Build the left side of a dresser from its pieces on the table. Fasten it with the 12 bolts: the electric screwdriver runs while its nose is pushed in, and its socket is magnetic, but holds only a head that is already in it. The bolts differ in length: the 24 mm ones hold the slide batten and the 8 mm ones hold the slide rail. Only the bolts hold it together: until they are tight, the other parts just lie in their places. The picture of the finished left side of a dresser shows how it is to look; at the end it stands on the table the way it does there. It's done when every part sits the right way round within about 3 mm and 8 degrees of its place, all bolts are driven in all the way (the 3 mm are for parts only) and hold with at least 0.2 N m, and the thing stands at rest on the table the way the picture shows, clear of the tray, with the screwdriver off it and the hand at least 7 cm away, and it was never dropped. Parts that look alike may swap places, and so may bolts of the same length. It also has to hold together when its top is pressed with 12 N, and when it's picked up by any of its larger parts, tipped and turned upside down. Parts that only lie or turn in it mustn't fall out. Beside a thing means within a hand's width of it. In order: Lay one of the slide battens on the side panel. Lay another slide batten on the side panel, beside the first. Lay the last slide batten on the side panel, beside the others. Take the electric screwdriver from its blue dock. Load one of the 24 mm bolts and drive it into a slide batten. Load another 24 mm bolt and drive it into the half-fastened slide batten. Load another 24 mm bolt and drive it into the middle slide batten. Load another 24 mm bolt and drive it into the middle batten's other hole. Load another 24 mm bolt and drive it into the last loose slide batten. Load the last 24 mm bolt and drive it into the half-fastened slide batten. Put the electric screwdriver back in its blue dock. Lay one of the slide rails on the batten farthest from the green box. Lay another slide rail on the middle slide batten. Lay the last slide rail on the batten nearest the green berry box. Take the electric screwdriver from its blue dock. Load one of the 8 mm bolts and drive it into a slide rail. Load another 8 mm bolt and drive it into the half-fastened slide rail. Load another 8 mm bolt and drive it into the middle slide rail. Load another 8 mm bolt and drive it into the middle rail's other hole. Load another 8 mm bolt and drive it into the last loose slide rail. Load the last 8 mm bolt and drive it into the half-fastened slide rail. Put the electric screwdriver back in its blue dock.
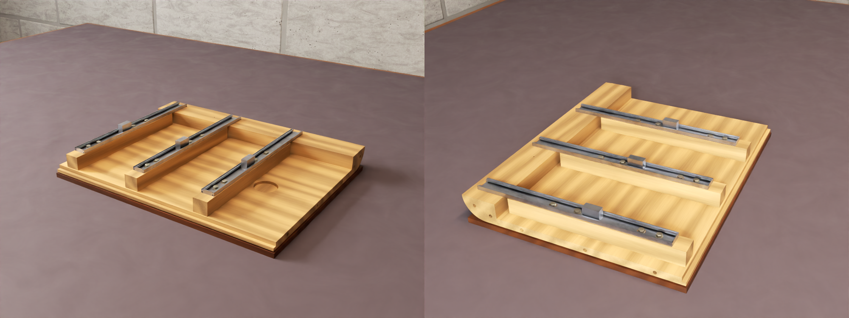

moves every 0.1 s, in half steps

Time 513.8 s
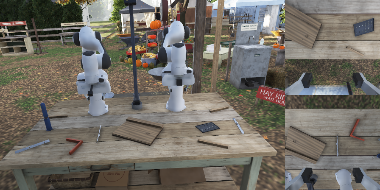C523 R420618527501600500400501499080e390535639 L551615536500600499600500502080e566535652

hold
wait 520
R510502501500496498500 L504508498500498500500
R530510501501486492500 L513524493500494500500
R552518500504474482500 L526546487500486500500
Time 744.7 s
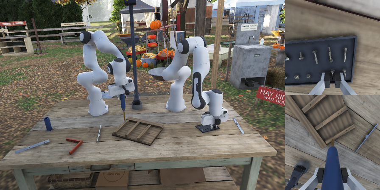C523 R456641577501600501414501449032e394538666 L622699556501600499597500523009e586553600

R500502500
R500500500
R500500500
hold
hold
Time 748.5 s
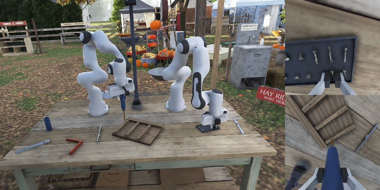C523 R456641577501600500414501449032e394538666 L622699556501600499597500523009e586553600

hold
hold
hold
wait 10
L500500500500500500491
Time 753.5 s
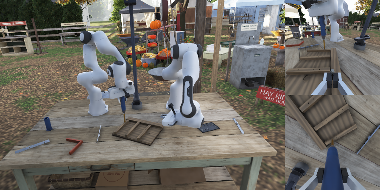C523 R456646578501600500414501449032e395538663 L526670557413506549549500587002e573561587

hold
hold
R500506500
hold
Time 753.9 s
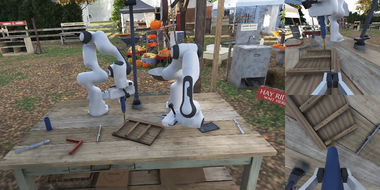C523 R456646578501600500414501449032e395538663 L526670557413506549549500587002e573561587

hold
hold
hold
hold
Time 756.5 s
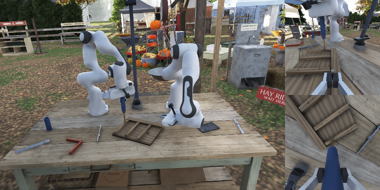C523 R456646577501600501414501449032e396537662 L526670557413506549549500587002e573561587

R502494500
hold
R500500500
R498502500
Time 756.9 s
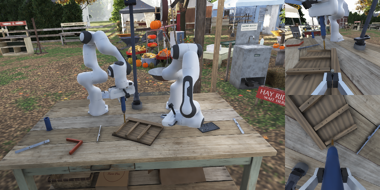C523 R456646578501600500414501449032e395538662 L526670557413506549549500587002e573561587

R498504500
R500506500
R500508500
hold
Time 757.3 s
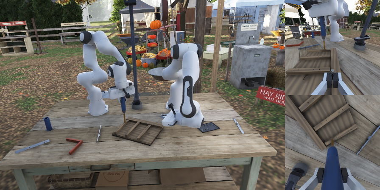C523 R456647577501600501414501449032e396538662 L526670557413506549549500587002e573561587

R498506500
hold
hold
R500506502
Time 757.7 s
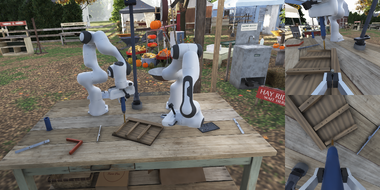C523 R456647577501600501414501449032e396537662 L526670557413506549549500587002e573561587

hold
hold
R498506500
hold
hold
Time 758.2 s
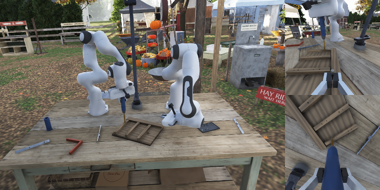C523 R456647577501600501414501449032e396537662 L526670557413506549549500587002e573561587

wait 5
R500504500
R500496500
R500486502
R498478502
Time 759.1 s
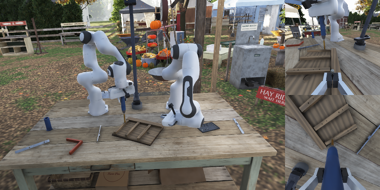C523 R456646577501600501414501449032e395538663 L526670557413506549549500587002e573561587

R502464498
R519444494500496500500
R538428488500492500500
R561430481500488500500
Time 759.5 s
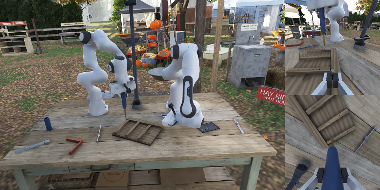C523 R458637577501600500415501447032e394538666 L526670557413506549549500587002e573561587

R579442475500486500500
R592454472500484500500
R598462471500482500500
R598466471500482498500
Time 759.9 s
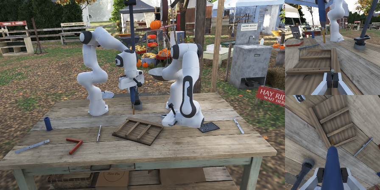C523 R478625571500600500422500437032e398536653 L526670557413506549549500587002e573561587

R598468469500482498500
R598468471500480498500
R598468471500480498500
R598468471500482498500
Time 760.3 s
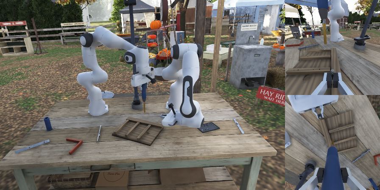C523 R496619566500600501431500428032e404538633 L526670557413506549549500587002e573561587

R598470469500482498500
R598476469500484498500
R594482472500486498500
R573502480500490498500
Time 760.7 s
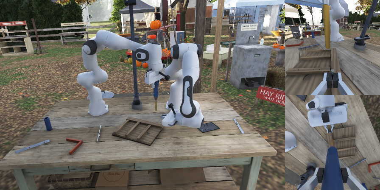C523 R519613558500600501441501419032e413546612 L526670557413506549549500587002e573561587

R548520485
R525526493498498498500
R508522499 L500500500
R502512502
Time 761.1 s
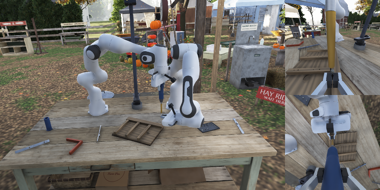C523 R526618557501600500443501418032e418551607 L526670557413506549549500587002e573561587

R500506500500500500500
R500502500
R500502500
R500502500
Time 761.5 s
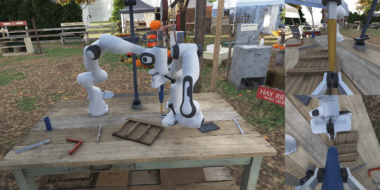C523 R526619557501600501443501418032e418551607 L526670557413506549549500587002e573561587

R500502500
hold
R498500500
hold
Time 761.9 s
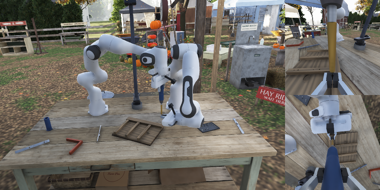C523 R526620557501600501443501418032e418551607 L526670557413506549549500587002e573561587

hold
hold
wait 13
R502500500
R502504502
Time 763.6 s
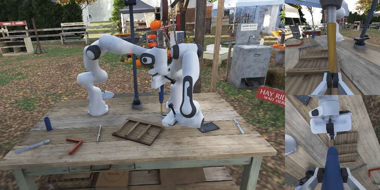C523 R526620557501600500443501418032e418551607 L526670557413506549549500587002e573561587

R502504502
R502502500
R504502500
hold
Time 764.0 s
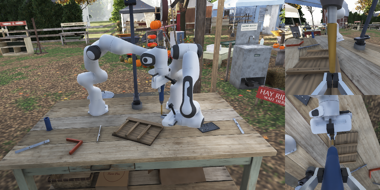C523 R527620557500600500443500418032e418551606 L526670557413506549549500587002e573561587

hold
R500502502
R498502502
R496502502
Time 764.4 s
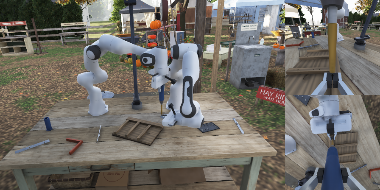C523 R526620557501600500443500418032e418551607 L526670558413506549549500587002e573561587

R498502500
R500504498
hold
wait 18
R500504500
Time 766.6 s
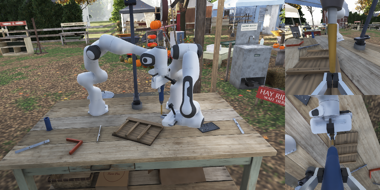C523 R526620557500600500443501418032e418551606 L526670557413506549549500587002e573561587

R500506500
R500510500
R500510500
hold
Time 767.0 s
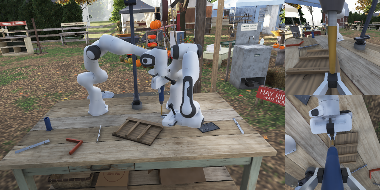C523 R526621557501600500443501418032e418551606 L526670557413506549549500587000e573561587

R500506500
hold
R500506500
R500506500
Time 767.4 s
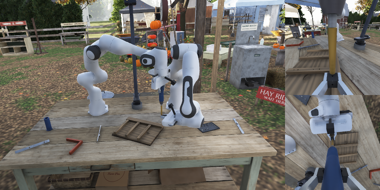C523 R526622557501600500443501418032e418551606 L526670557413506549549500587001e573561587

R500506500
R500506498
R502502500 L500496500
R500496498
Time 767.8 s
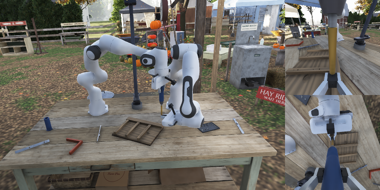C523 R527622557500600500443500417032e418551606 L526670557413506549549500587000e573561587

hold
R500498498
hold
hold
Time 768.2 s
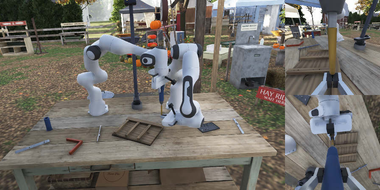C523 R526621557500600501443501418032e418551606 L526670557413506549549500587002e573561587

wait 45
L500500500500500500514
L500500500500500500512
hold
hold
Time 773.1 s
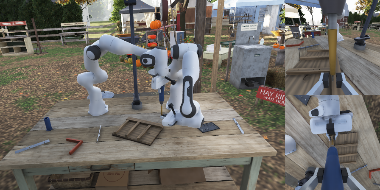C523 R526621557501600501443501418032e418551606 L526670557413506549549500587014e573561587

hold
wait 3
R500496500 L506500497
R500494502 L521498488
R492492503 L544500483496500498500
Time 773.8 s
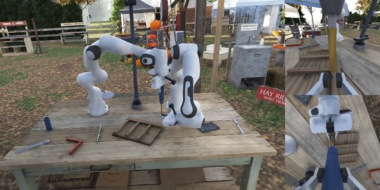C523 R527621557501600501443501418032e418551606 L527670556413506549549500587014e574562587

R477492509 L572506482485500490500
R454494511 L594512488474502481496
R426498510 L605516500461504471500
R405504503 L604520510453508467500
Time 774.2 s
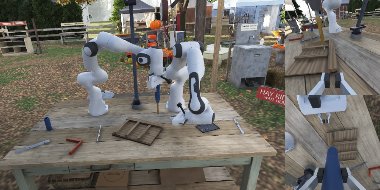C523 R520620559501600500444501417032e412545613 L543671554415521548550507586009e577557591

R393508500 L601522513450512462500
R391510500 L597522515450514460500
R392512496 L593522517450516458500
R394512496 L591522516451520456500
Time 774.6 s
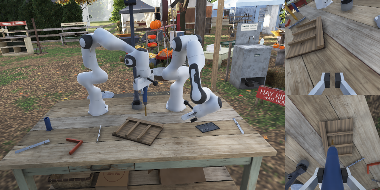C523 R495623559501600501444501417032e404538630 L567677557431562538562524574009e577548604

R392512494 L589522516453522456500
R392512494 L593520515455524455500
R392512496e488498571 L595522515457526453500
R392512498 L599522513459526451500
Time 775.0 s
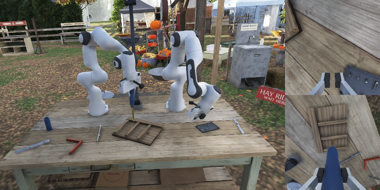C523 R474626557501600501444501417032e400536646 L584681560456587524579524557009e576542615

R394514498 L605524516463526452500
R400520497 L603526516469526454500
R412528498 L593532515474522461500
R432534498 L571538512483516470500
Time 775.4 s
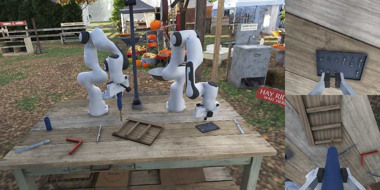C523 R450631557501600500443501418032e397537656 L608686563492600504594506535009e578542616

R464534498 L539540508492508483500
R488528499 L514532504495502491500
hold
hold
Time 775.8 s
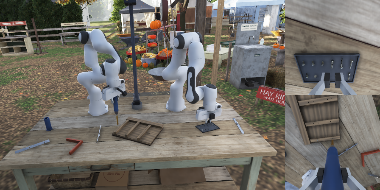C523 R445637557500600500443501418032e397536654 L614692564500600500595500531009e580545609

L500500500500500500500
hold
hold
hold
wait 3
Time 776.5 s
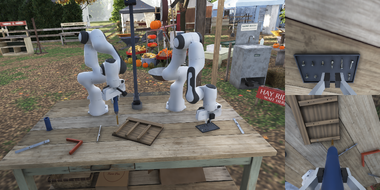C523 R445637557500600500443501418032e397536654 L614693564500600500595500531009e580545609

hold
hold
hold
hold
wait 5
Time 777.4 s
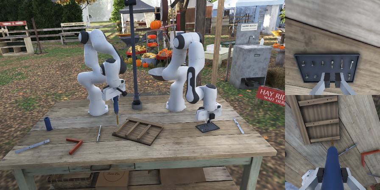C523 R445637557500600500443501418032e397536654 L614693564500600500595500531009e580545609

hold
hold
hold
hold
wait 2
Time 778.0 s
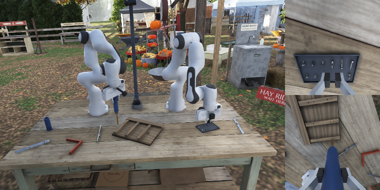C523 R445637557500600500443501418032e397536654 L614693564500600500595500531009e580545609

hold
hold
hold
hold
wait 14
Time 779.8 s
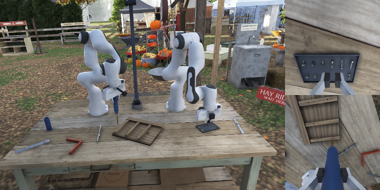C523 R445637557500600500443501418032e397536654 L614693564500600500595500531009e580545609

hold
hold
hold
hold
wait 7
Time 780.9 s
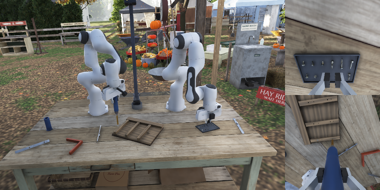C523 R445637557500600500443501418032e397536654 L614693564500600500595500531009e580545609

hold
hold
hold
hold
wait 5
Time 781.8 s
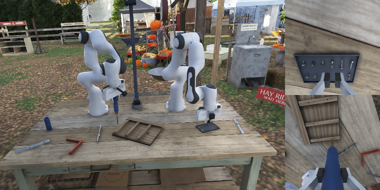C523 R445637557500600500443501418032e397536654 L614693564500600500595500531009e580545609

hold
hold
hold
hold
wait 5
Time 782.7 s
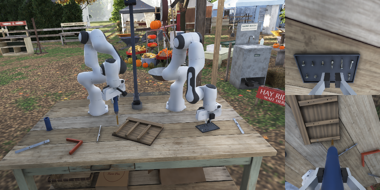C523 R445637557500600500443501418032e397536654 L614693564500600500595500531009e580545609

hold
hold
hold
hold
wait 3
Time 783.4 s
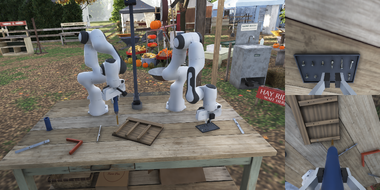C523 R445637557500600500443501418032e397536654 L614693564500600500595500531009e580545609

hold
hold
hold
hold
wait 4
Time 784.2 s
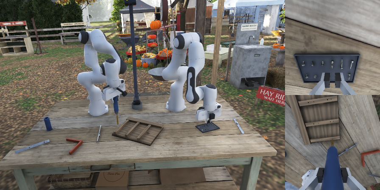C523 R445637557500600500443501418032e397536654 L614693564500600500595500531009e580545609

hold
hold
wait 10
R500500500 L500504500500502500500
R500504502 L500512500500506500500
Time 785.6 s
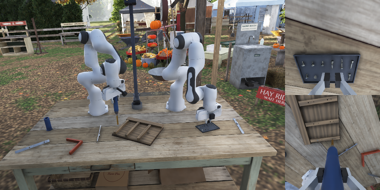C523 R445637556501600500443500418032e397536654 L614693564500600500595500531009e580546609

R498508502 L498520500500510500500
R498510502 L498524502500510500500
R500510500 L500520502500508500500
R500506500 L502514500
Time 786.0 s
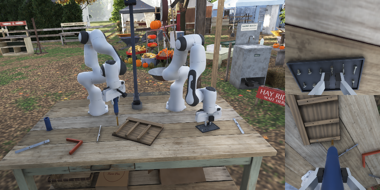C523 R445639557500600500443501418032e397536653 L614698564501600500597500524009e583548605

R500504500 L500510498
R500502500 L500508500
L500504500
R500500500 L500502500
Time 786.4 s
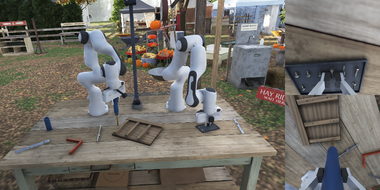C523 R445640557500600500443501418032e397536653 L614699564501600500597500524009e584550603

R500502500
R500504502 L498502500
hold
R500502500
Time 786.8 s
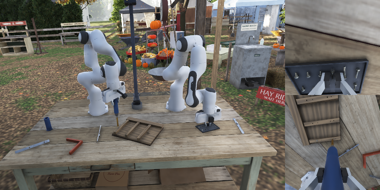C523 R445641557501600500443501418032e397536652 L613699564501600500597500524009e584550603

hold
R500502500
hold
hold
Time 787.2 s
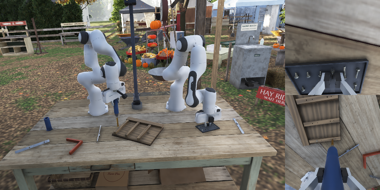C523 R445641557501600500443501418032e397536652 L613699564501600500597500524009e584550603

hold
hold
hold
hold
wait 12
